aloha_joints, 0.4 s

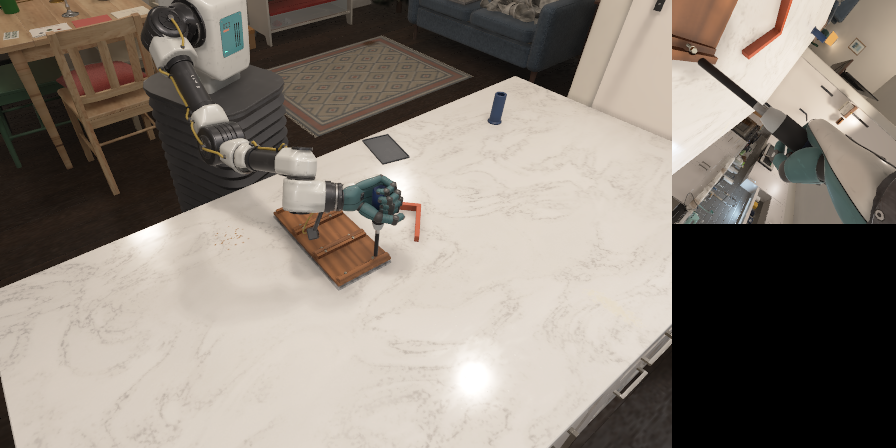R joints 53 18 61 77 -52 -152, 790 -266 199, 100 -1 -5, 0 99 -11, 0, tips 35 62 104, 20 36 70, 6 35 70, -9 31 65, -23 35 56. Torso joints 276. Base. Camera 1077 -949 832, -42 62 -67, 83 55 -1
[0.930, 0.311, 1.064, 1.351, -0.905, -2.653, 0.00, 0.035, 0.062, 0.104, 0.020, 0.036, 0.070, 0.006, 0.035, 0.070, -0.009, 0.031, 0.065, -0.023, 0.035, 0.056, 0.276, 0.000, 0.000, 0.000]

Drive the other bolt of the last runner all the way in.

[0.895, 0.317, 1.106, 1.351, -0.903, -2.636, 0.00, 0.034, 0.064, 0.102, 0.020, 0.046, 0.055, 0.004, 0.043, 0.056, -0.010, 0.042, 0.054, -0.019, 0.044, 0.053, 0.276, 0.000, 0.000, 0.000]
